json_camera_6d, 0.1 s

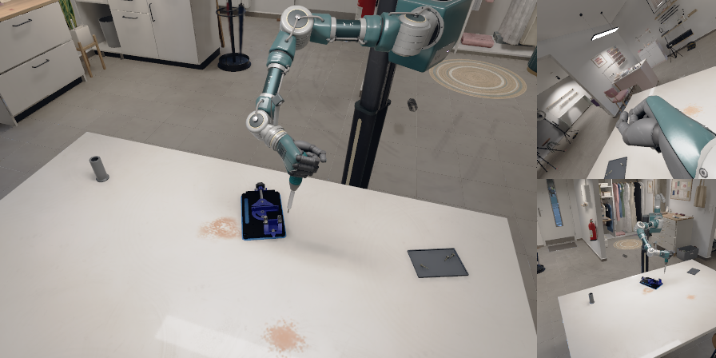R 151 -39 889, 96 29 1, -18 62 -76, 0, tips 35 65 102, 20 40 66, 5 36 69, -9 30 66, -20 29 65. Base. Camera 886, 0 -75 -66
{"arm": {"position": [0.151, -0.039, 0.889], "rotation": [0.225, -0.728, -0.648, -0.181, 0.622, -0.762], "gripper": 0.000, "thumb": [0.035, 0.065, 0.102], "index": [0.020, 0.040, 0.066], "middle": [0.005, 0.036, 0.069], "ring": [-0.009, 0.030, 0.066], "little": [-0.020, 0.029, 0.065]}, "base": [0.000, 0.000, 0.000]}

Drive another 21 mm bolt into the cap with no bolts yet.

{"arm": {"position": [0.118, -0.034, 0.913], "rotation": [0.146, -0.742, -0.654, -0.203, 0.624, -0.754], "gripper": 0.000, "thumb": [0.035, 0.065, 0.101], "index": [0.020, 0.045, 0.057], "middle": [0.005, 0.043, 0.056], "ring": [-0.011, 0.043, 0.053], "little": [-0.021, 0.039, 0.047]}, "base": [0.000, 0.000, 0.000]}
